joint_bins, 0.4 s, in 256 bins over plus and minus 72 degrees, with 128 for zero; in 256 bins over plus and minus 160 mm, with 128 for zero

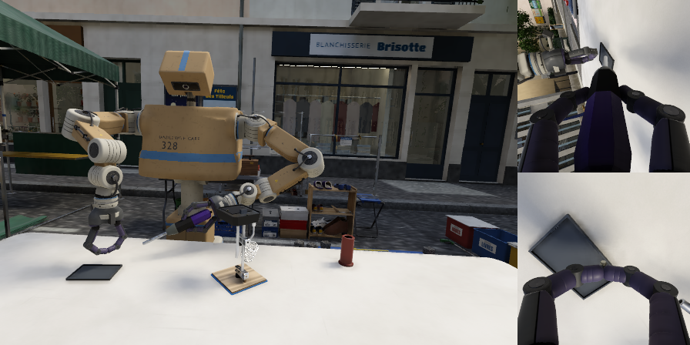R joints 89 3 -112 67 -70 6 10, 435 -128 41, -1 -3 -100, -82 57 -1, 0, tips 0 -8 129, 0 6 130. L joints 56 53 -119 125 27 -14 42, 320 78 108, 47 -81 -35, -15 32 -94, 27, tips 0 23 145, 0 -20 146. Torso joints 485. Base. Camera 1155 336 409, -99 -3 -14, -4 100 4

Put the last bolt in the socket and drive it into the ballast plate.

126 128 132 128 125 125 165 0 128 128 128 128 128 128 128 128 128 127 128 128 128 25 128 128 128 128 128 128 130 128 128 128
